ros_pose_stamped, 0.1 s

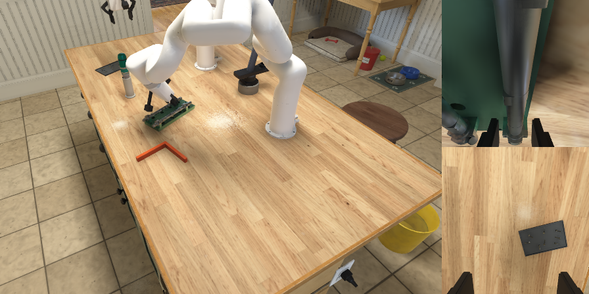R 424 -501 266, -2 0 -100, 100 9 -2, 81. L 392 -25 53, -50 -20 -84, 38 -92 0, 34. Camera 769 1074 771, -38 -65 -66, -87 50 0
right_pose: {position: {x: 0.4240, y: -0.5009, z: 0.2657}, orientation: {x: -0.675, y: -0.737, z: 0.006, w: 0.005}}
right_gripper: {position: 0.0814}
left_pose: {position: {x: 0.3920, y: -0.0246, z: 0.0531}, orientation: {x: 0.942, y: 0.187, z: -0.274, w: 0.052}}
left_gripper: {position: 0.0343}

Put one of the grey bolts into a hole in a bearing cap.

right_pose: {position: {x: 0.4317, y: -0.5062, z: 0.2527}, orientation: {x: -0.675, y: -0.737, z: 0.018, w: 0.020}}
right_gripper: {position: 0.0664}
left_pose: {position: {x: 0.3953, y: -0.0207, z: 0.0631}, orientation: {x: 0.941, y: 0.191, z: -0.273, w: 0.053}}
